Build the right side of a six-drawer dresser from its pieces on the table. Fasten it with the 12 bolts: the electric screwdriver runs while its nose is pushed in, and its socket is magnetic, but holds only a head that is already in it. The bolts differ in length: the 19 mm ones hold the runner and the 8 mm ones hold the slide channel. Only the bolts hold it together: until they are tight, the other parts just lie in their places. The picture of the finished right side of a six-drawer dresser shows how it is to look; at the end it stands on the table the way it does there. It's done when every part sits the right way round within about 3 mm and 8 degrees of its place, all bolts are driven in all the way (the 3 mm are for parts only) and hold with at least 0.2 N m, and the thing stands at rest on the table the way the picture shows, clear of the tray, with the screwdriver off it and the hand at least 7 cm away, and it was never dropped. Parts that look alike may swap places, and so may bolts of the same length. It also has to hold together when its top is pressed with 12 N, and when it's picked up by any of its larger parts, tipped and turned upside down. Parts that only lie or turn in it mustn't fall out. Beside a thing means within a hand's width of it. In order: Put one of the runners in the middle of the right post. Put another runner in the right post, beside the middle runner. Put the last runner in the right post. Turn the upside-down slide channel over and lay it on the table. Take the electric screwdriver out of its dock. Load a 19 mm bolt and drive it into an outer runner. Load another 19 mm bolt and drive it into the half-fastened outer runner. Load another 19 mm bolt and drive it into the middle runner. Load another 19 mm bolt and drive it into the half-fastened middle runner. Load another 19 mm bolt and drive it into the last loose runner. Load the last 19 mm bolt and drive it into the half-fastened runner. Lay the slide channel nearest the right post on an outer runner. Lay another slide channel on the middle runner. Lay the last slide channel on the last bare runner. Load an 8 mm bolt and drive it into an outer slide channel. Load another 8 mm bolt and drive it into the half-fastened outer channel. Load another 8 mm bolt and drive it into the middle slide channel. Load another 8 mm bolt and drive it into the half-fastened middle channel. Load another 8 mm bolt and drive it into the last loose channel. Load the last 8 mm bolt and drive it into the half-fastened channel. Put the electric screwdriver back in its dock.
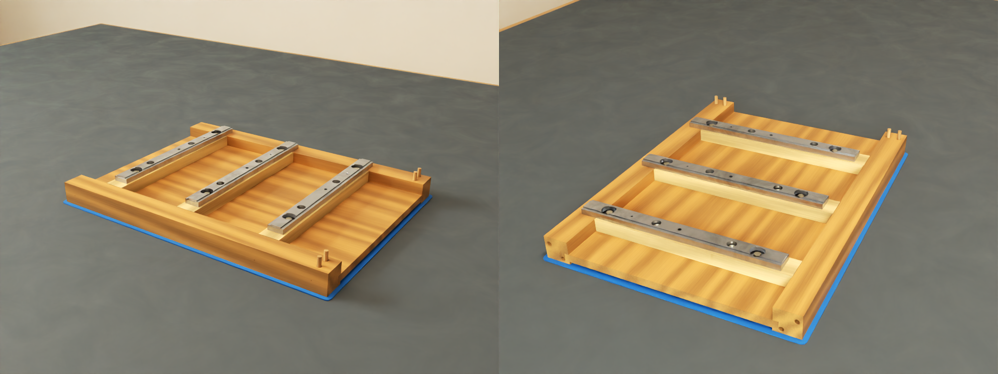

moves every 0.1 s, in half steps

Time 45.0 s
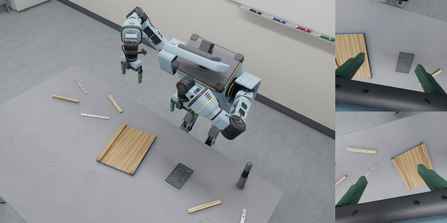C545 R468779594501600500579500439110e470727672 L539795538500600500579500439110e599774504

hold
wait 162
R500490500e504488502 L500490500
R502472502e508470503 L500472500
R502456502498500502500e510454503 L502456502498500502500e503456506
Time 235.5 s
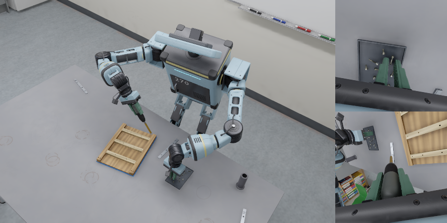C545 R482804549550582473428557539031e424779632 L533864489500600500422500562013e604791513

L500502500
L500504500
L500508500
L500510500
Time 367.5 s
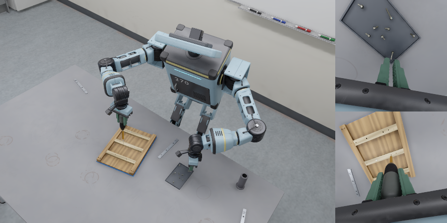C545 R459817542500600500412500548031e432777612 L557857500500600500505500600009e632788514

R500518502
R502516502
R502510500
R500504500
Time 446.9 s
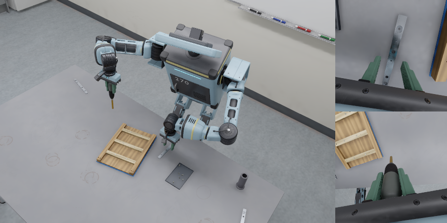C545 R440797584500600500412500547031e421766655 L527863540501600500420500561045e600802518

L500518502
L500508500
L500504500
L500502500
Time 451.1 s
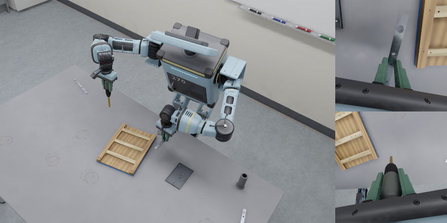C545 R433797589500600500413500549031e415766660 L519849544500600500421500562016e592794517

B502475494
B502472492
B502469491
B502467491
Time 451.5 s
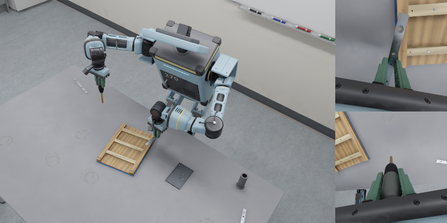C545 R421797597500600500414500551031e405766669 L506849550500600500423500564016e578794522

B502465491
B502464490
B502463490
B502463490
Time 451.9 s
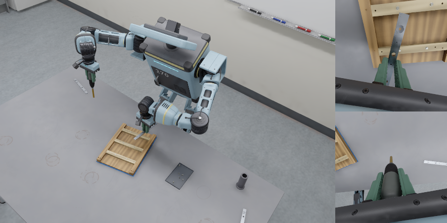C545 R407797607500600500415500553031e391766681 L491849558500600500424500566016e560794529

B502463490
B502464490
B502465491
B502467491
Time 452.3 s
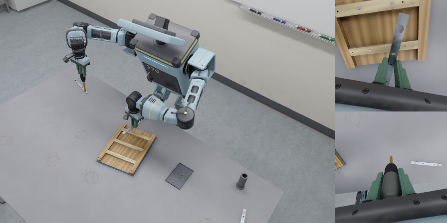C545 R392797619500600500417500555031e378766693 L474849567501600500426500568016e542794536

B502469491
B502472492
B502475493
B501478494
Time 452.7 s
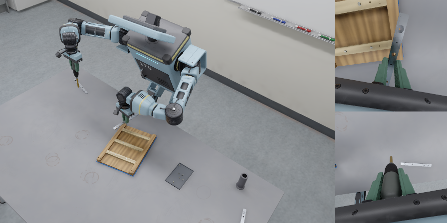C545 R378797630500600500418500558031e368766703 L459849576501600500428500570016e528794542

B501482495
L502498500 B501486497
B501490498
B500494498
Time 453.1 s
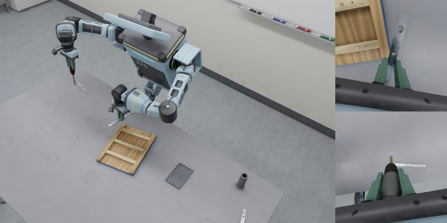C545 R372797635500600500419500559031e363766708 L452849580501600500429500571016e521794545

hold
hold
hold
hold
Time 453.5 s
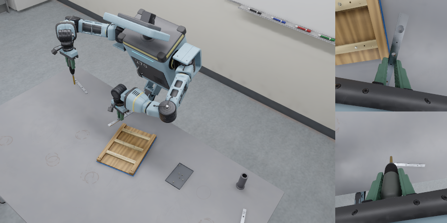C545 R372797636500600500419500559031e362766709 L452849581500600500429500571016e521794546

hold
hold
hold
hold
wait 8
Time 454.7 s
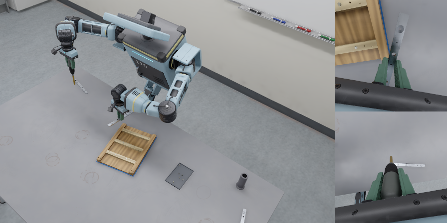C545 R372797636500600500419500559031e362766709 L452849581500600500429500571016e520794546

L501500494500494500500
L504500480500484500500
L509502461500466500500
L512504437500446500500
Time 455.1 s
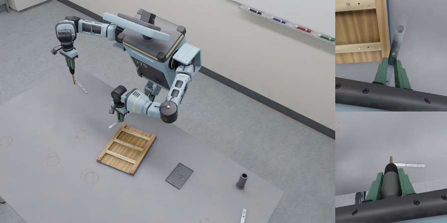C545 R372797636500600500419500559031e362766709 L453849576501600500420500560016e523794545

L514504421500432500500
L515504413500424500500
L515504409500422500500
L515504409498422500500
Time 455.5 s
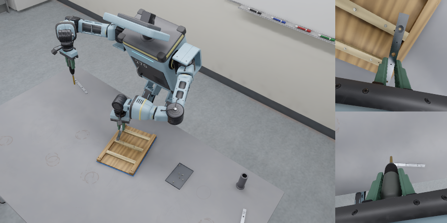C545 R372797636500600500419500559031e362766709 L456850557500600501400500508016e531795543

L515504407498420500500
L515504407498420502500
L515504409500422502500
L517504409500422500500e508492497
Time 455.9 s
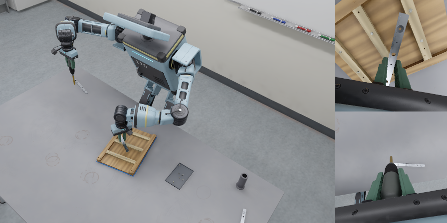C545 R372797636500600500419500559031e362766709 L459851537500600501414500449016e536796543

L515504411500424500500
L512502417498428500500
L512504433498440500500
L508502453498460500500
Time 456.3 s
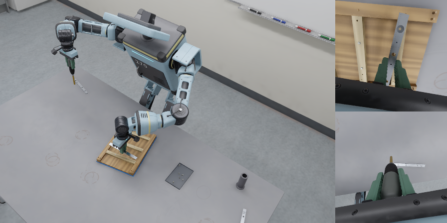C545 R372797636500600500419500559031e362766709 L462852519500600500452500412016e536795542

L505500472500478500500
L501498490
L500500498500498500500
hold
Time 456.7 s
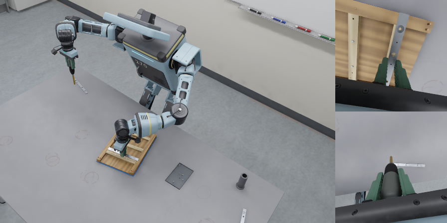C545 R372797636500600500419500559031e362766709 L462852515500600501462500408016e535794542

hold
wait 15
L498508502
L496528503
L496538503498500500500
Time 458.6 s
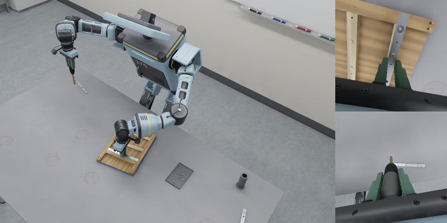C545 R372797636500600500419500559031e362766709 L462855516500600501462501408016e534796543

L498526502
L498512500
L500504500
L500502500
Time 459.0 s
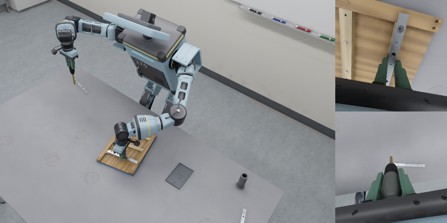C545 R372797636500600500419500559031e362766709 L461859516500600500462500408016e534797544

L500502500
L500504500
L500504500
L500504500
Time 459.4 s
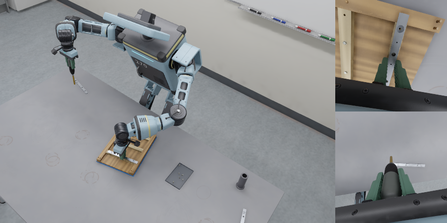C545 R372797636500600500419500559031e362766709 L461860516500600500462500408016e534798544

L498506498500498500500
L499504496
L502504496
L504504499
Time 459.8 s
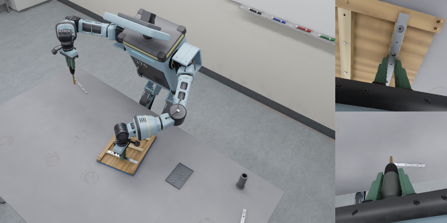C545 R372797636500600500419500559031e362766709 L462860516500600500462500408016e533798544

L504504500500502500500
L504504502500504500500
L501504504
hold
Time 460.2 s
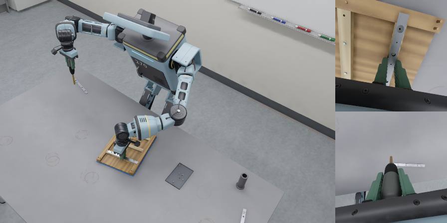C545 R372797636500600500419500559031e362766709 L462860516500600499461499408016e534798544

L497504506502498500500
L496502503502496500500
L496502501
L496502500500500500500
